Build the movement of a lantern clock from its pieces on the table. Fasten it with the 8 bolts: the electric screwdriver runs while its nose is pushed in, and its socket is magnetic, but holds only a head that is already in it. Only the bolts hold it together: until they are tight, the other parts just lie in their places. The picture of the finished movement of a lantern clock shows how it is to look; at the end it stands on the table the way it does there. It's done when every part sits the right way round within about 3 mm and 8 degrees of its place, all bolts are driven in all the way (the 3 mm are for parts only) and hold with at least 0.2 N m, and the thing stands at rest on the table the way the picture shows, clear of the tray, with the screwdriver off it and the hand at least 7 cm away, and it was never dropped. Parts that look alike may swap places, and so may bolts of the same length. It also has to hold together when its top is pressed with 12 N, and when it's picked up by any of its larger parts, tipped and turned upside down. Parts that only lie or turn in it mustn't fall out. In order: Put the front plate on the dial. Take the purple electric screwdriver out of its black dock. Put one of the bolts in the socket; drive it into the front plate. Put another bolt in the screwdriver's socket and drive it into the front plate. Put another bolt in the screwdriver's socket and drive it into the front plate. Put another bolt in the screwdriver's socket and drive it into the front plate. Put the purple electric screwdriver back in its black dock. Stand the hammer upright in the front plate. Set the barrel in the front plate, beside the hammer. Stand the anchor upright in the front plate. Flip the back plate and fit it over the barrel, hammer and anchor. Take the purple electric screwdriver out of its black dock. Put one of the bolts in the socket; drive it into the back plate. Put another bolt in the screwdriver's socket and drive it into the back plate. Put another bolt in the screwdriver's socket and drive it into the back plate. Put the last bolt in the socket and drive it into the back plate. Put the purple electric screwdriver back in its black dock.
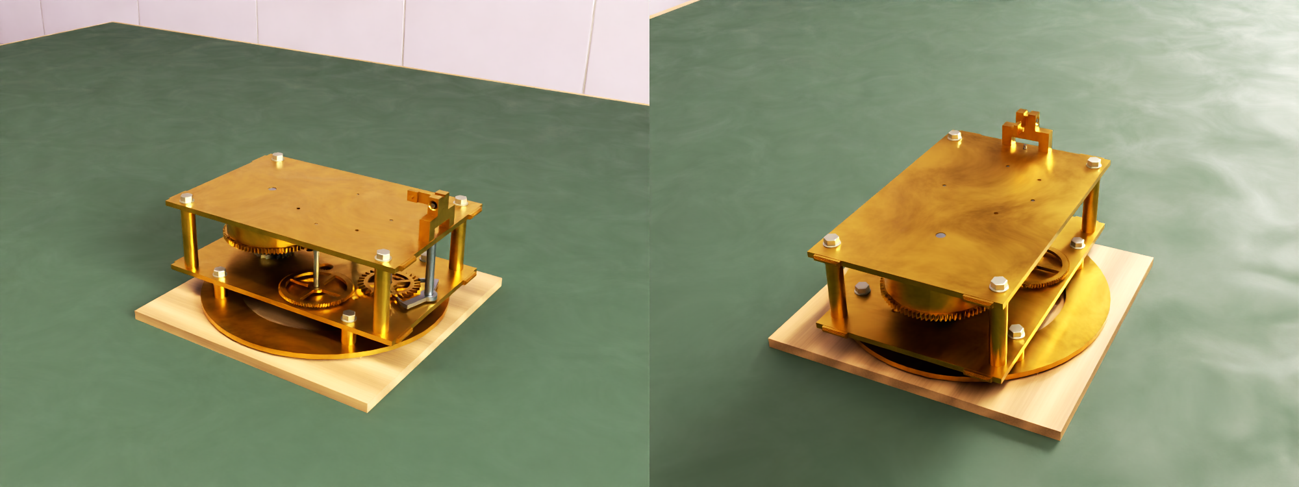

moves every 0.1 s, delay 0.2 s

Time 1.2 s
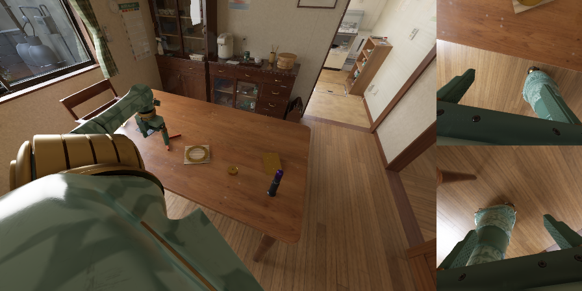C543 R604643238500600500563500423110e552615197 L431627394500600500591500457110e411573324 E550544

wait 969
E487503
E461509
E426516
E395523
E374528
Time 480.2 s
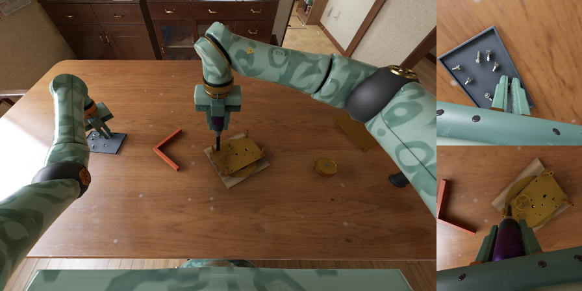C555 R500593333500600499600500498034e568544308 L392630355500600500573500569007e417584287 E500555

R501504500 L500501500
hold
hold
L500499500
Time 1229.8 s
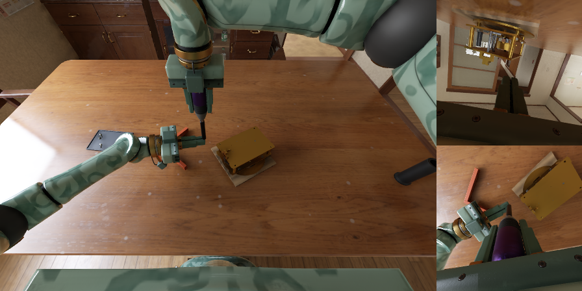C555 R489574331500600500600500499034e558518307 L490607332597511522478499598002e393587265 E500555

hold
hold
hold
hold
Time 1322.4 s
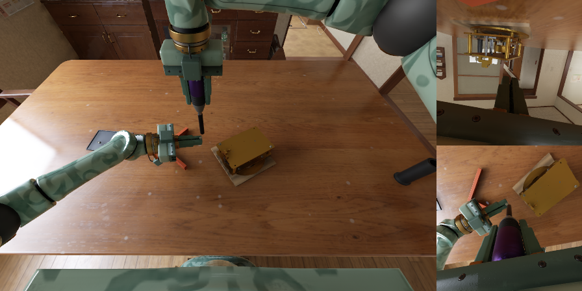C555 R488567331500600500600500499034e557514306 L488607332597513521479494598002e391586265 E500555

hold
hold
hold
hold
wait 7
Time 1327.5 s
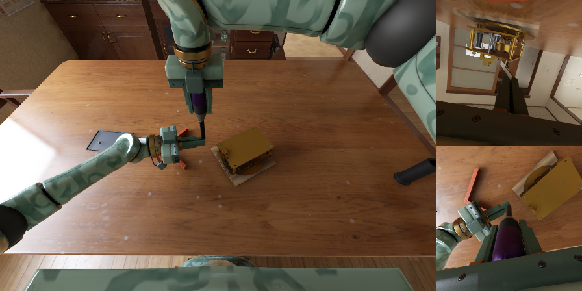C555 R489574331500600500600500499034e558518307 L490608332597513522478499598003e392587265 E500555

hold
hold
hold
R500502499
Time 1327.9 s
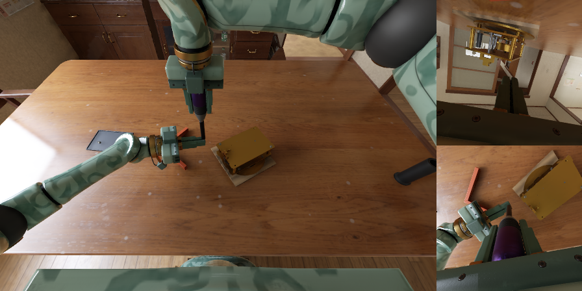C555 R489574331499600500600501499034e558518307 L490607332597513522478499598002e392587265 E500555

R500501499
R500500499
R501500499
R501500499
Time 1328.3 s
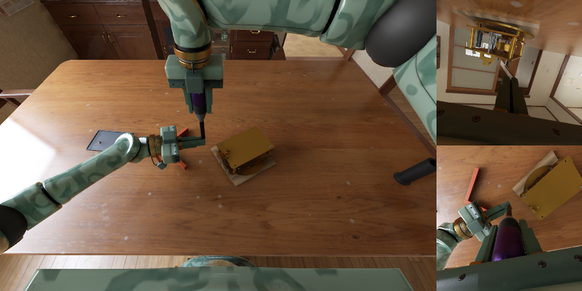C555 R488574331500600500600500499034e558518307 L490607332597513522478499598002e392587265 E500555

R501500499
hold
hold
hold
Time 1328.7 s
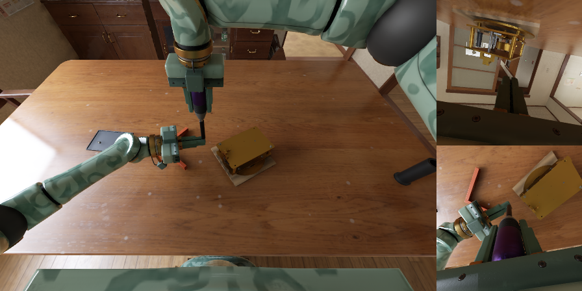C555 R489573331499600500600501499034e558517307 L490607332597512522478499598002e392587265 E500555

hold
hold
hold
hold
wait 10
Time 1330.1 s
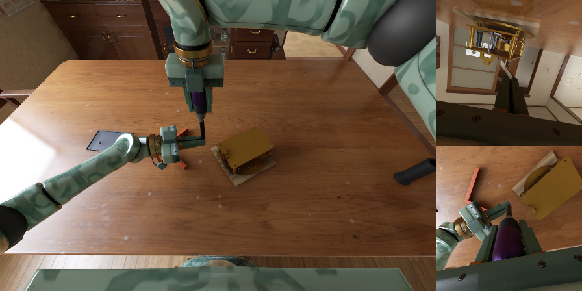C555 R489573331499600500600501499034e558517307 L490607332597512522478499598002e392587265 E500555

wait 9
R501502499
R501503499
R501504499
R500505499
R500505499
hold
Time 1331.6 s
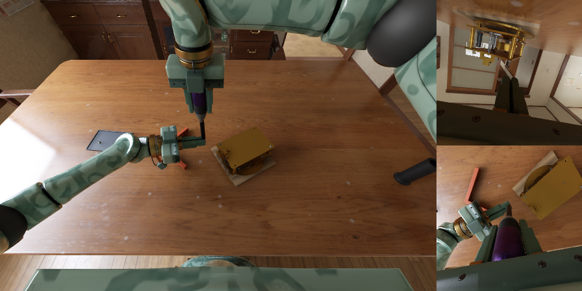C555 R489574331499600500600501499034e558518307 L490607332597513522478499598002e392587265 E500555

hold
R501503499
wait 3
R500501499
R500499499
R501498499
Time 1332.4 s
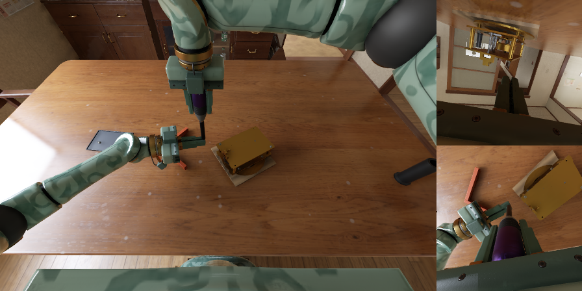C555 R489574331499600500600501499034e558518307 L490607332597513522478499598002e392587265 E500555

R501499499
R501499499
hold
hold
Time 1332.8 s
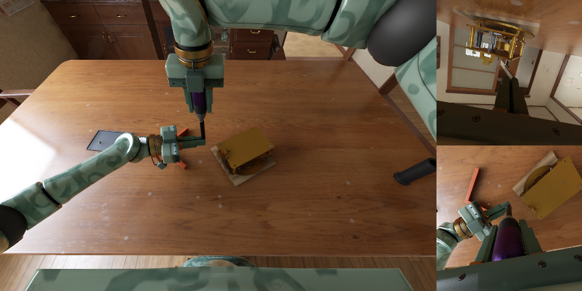C555 R489573331499600500600501499034e558517307 L490607332597513522478499598002e392587265 E500555

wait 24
R500498500
R500495500500501499500
R501492499500503499500
R501490499500506500500 L499501499500500502500
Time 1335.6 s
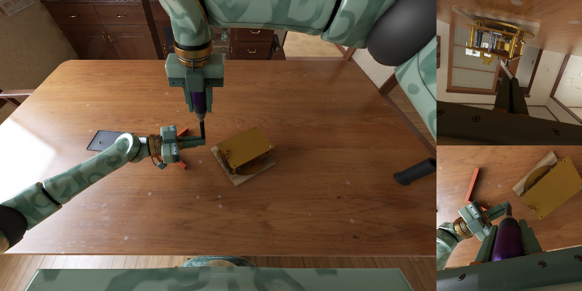C555 R489573331500600500600500499034e558517307 L490607332597512522478499598002e392587265 E500555

R501487499500508500500 L499502499499500504500
R500488499500509500500 L500500499498500506500
R499491499500510500500 L499500499498500507500
R500494499500508500500 L499500500499500506500
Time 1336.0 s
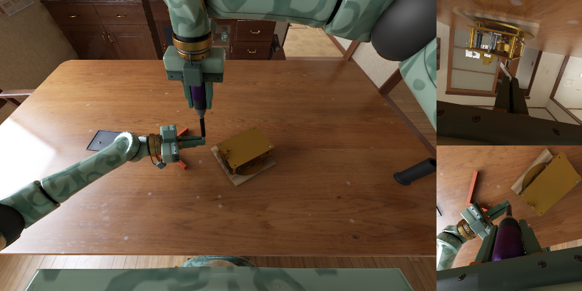C555 R489569331500600500599500488034e558515306 L490607332596517522478499598002e391585266 E500555

R500495499500504500500 L499500500499500505500
R500496500500502500500
hold
R500499499
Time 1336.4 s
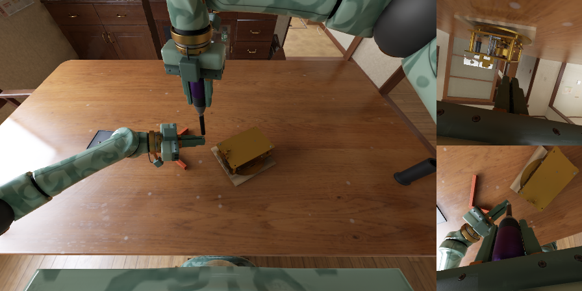C555 R488567331500600500598500481034e557514306 L489607332595523521478499598002e389581268 E500555

hold
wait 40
R500501500
R500503500
R500506500
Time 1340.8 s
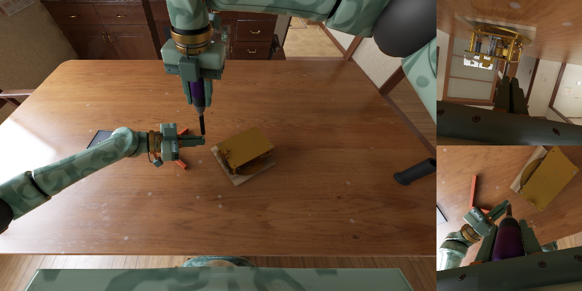C555 R488567331500600500598500480034e557514306 L489607332595524521478499598002e389581269 E500555

R500508499
R500509500
R501508500 L500499499
R500506500
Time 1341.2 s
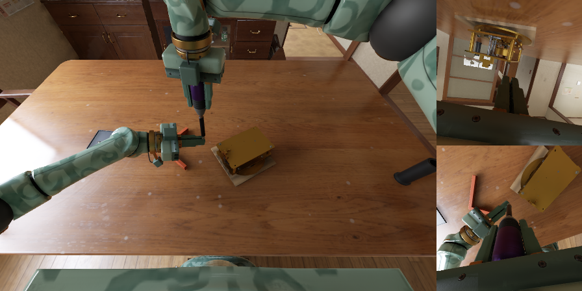C555 R488570331500600500598500480034e557516307 L489607332595524521478499598002e389581269 E500555

R500504500
R500504499
R500505499
hold
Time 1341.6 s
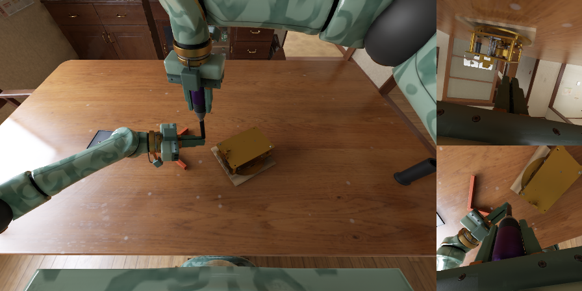C555 R488573331500600499598500480034e557517307 L489607332595524521478499598002e389581269 E500555

R500504499
R500504500
hold
R501502500
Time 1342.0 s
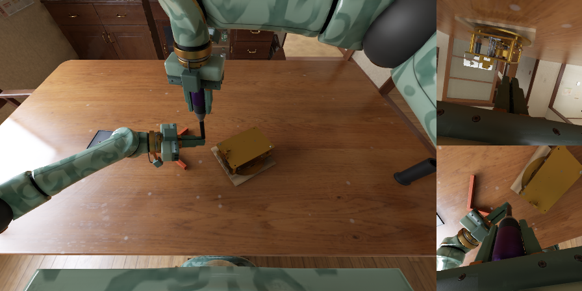C555 R488574331500600500598500480034e557518307 L489607332595524521478499598002e389581269 E500555

hold
R500501499
R500500499
R499499499
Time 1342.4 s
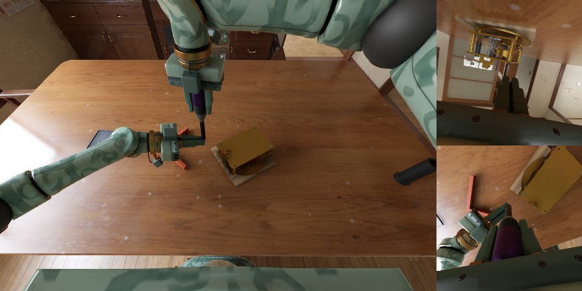C555 R488575331500600499598500480034e557518307 L489607332595524521478499598003e389581269 E500555

R500499499
R500499499
R500499499
hold
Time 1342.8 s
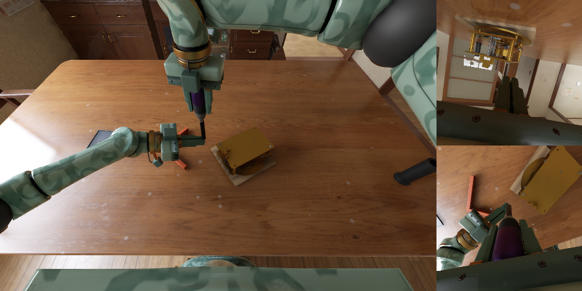C555 R488574331501600500598499480034e557518307 L489607332595524521478499598002e389581269 E500555

hold
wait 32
L500499499500500500520
hold
hold
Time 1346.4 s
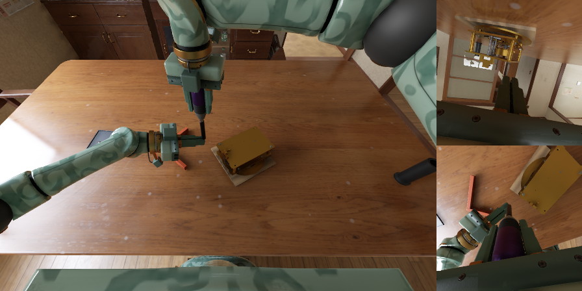C555 R488574331500600500598499480034e557518307 L489607332595524521478499598002e389581269 E500555

L500500500
L499500499
L497499498
R500497500 L492498498501500501500
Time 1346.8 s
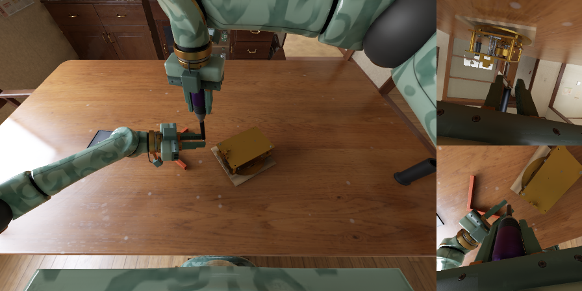C555 R488574331500600500598500480034e557518307 L489607332595524521478499598022e389581269 E500555

R500495500 L483497498503501503500
R501493498 L474498498505502507500
R503491496 L466499500508504513500
R508491494 L459501503512507519500
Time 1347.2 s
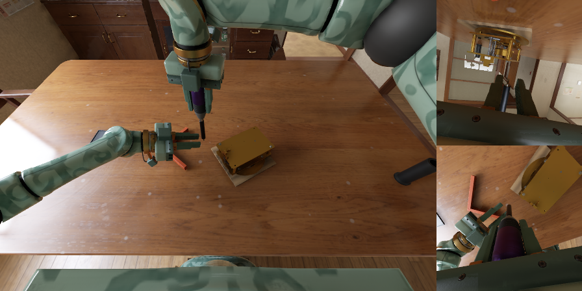C555 R488573331500600500598500480034e557517307 L484606332594526521479496598022e386579267 E500555

R512493491 L454503506515509523500
R516496488e520501500 L451505506515511525500
R519499485 L449506505515513527500
R521501483 L447505505514516528540
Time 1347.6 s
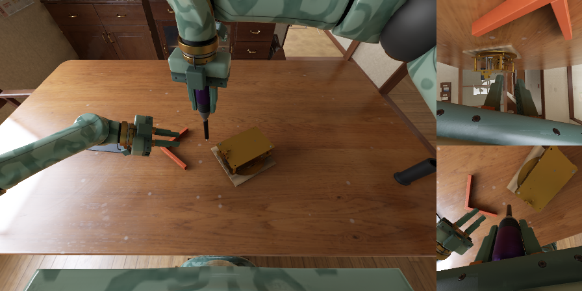C555 R492571328500600500598500480034e561516307 L466607333586548519493474596022e378569266 E500555

R523501481 L445504506514518528540
R524502481 L444503506512520528540
R523502482 L445504506510521527540
R522503483 L447504506508521526533
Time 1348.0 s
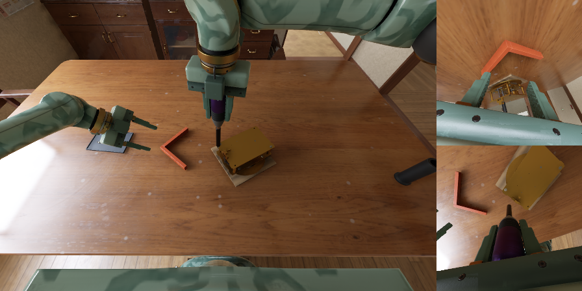C555 R502571320500600500598500480034e574517306 L440609336562578513534458584077e373557266 E500555

R520505484 L448504507506522525500
R517507486 L448503507504523525500
R512510489 L447503507503524525500
R508511493 L449503506501523523500
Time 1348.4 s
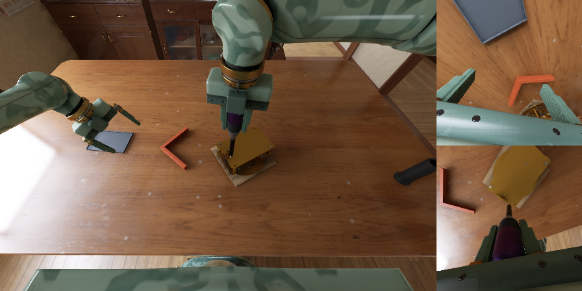C555 R510573314500600500598500480034e582517304 L421611339537593508567467566110e373554268 E500555

R504509497 L454502505499521521500
R501505499 L465500504499517517500
R500502499 L478500503499512511500
L489500502499506506500
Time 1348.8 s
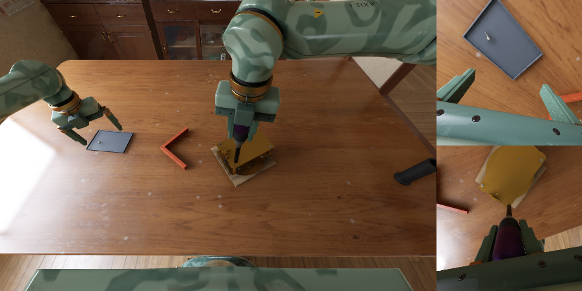C555 R513578312500600500598500480034e586520303 L400612342508600502591492540110e375552271 E500555

L496500500500502503500
hold
L500499499
L500499500500500500500
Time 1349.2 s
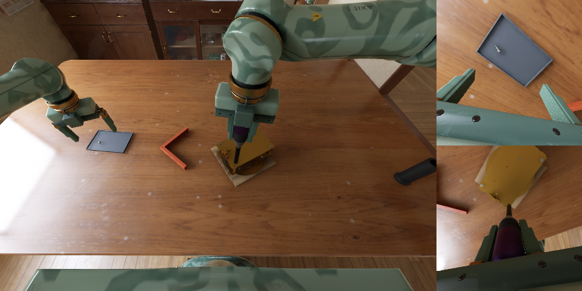C555 R513578312500600500598500480034e585521304 L396612342500600501595500533110e376552273 E500555

hold
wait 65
L500500500500499500500
R500500499 L498501500500497500500
R500501499 L496502501500493500500
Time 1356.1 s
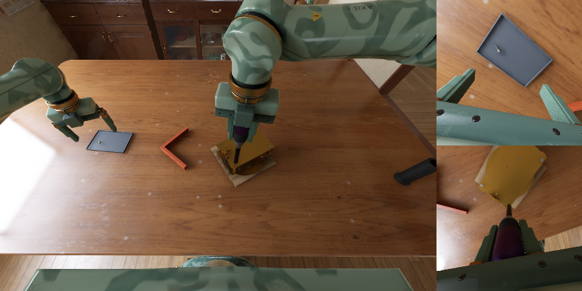C555 R513578312500600500598500480034e585521304 L396612342500600501594500533110e376552273 E500555

R500502500 L494505502500488500500
R500503500 L493508503500483500500
R500503500 L491510504500479500500
R500503499 L489510505500476500460
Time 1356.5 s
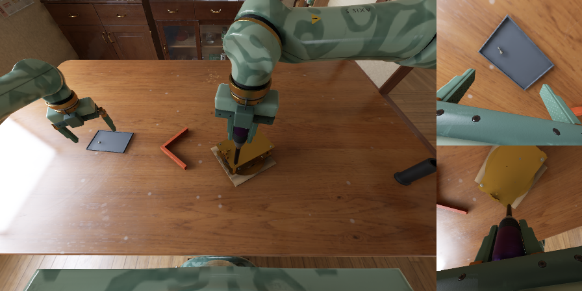C555 R513579312500600500598500480034e585521304 L395613343500600500591500542110e376552273 E500555

R500503499 L488511505501473500460
R500502499 L488512505501473500460
R500502500 L489512505500474500460
L490511506500476500460
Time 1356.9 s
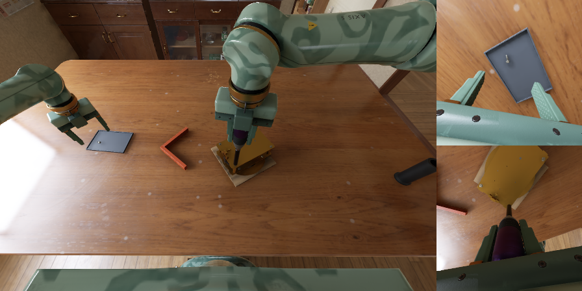C555 R513581312500600500598500480034e585522304 L390618345500600500571500571070e377553275 E500555

R500501499 L490510505500480501476
R500500499 L490509504500486501500
L493506502501491500500
L495503501501495500500
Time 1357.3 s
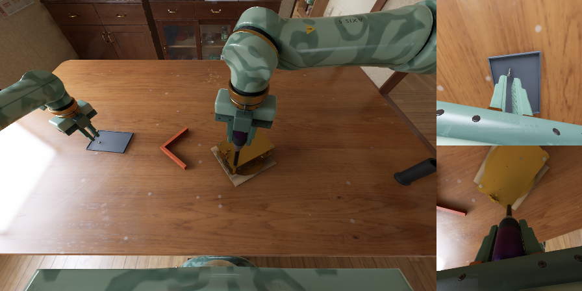C555 R513582312500600500598500480034e585523304 L386623348500600500542500591009e380555277 E500555

hold
L500500500
hold
hold
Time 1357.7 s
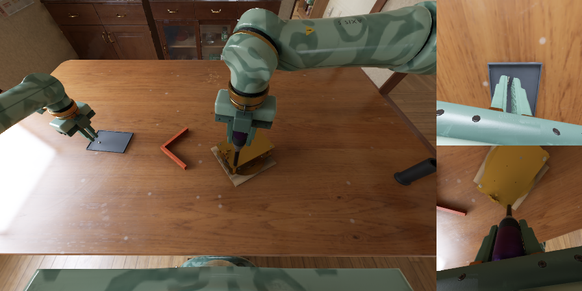C555 R513582312500600500598500480034e585523304 L383625349500600501534500594009e380556278 E500555

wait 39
L500501499
R501499499 L500503499500501500500
R501501499 L500506499500502500500
R500502499 L500509500500503500500
R500502500 L500510500
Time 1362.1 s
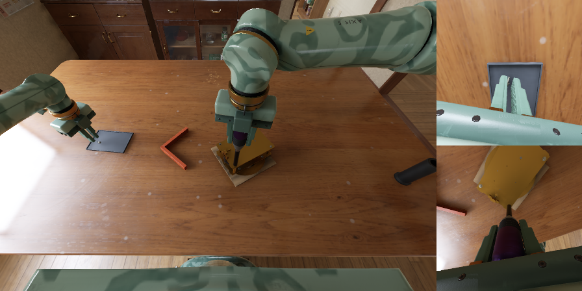C555 R513582312500600500598500480034e585523304 L383626349500600501535500594009e380556278 E500555

R500503500 L501508500
R500503500 L501506500
R500503499 L500503499500501500500
L499501499
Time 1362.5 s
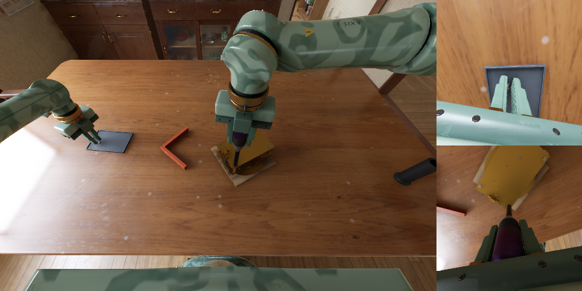C555 R513583312500600500598500480034e585523304 L384630349500600500537500593009e382558278 E500555

hold
hold
L501500500500500500491
R500503500
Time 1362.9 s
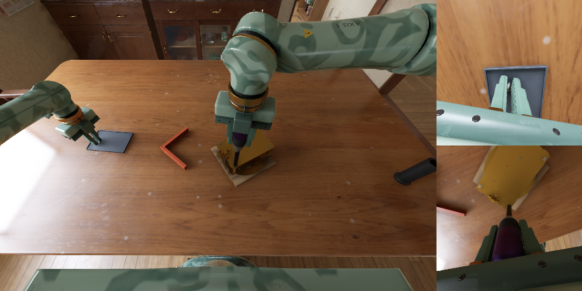C555 R513583312500600500598500480034e585523304 L383631349500600500538500593009e382559278 E500555

hold
hold
L500499500
L500497500
